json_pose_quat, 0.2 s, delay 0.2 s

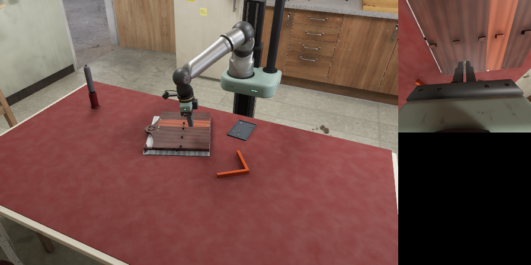R 668 -39 859, -6 13 -99, -95 -32 1, 6. Base. Camera 1688 443 1616, -75 -32 -58, -40 92 0
{"arm": {"position": [0.668, -0.039, 0.859], "rotation": [0.038, -0.809, 0.583, 0.062], "gripper": 0.006}, "base": [0.000, 0.000, 0.000]}

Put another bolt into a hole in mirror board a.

{"arm": {"position": [0.730, -0.092, 0.857], "rotation": [-0.028, -0.848, 0.527, -0.044], "gripper": 0.000}}
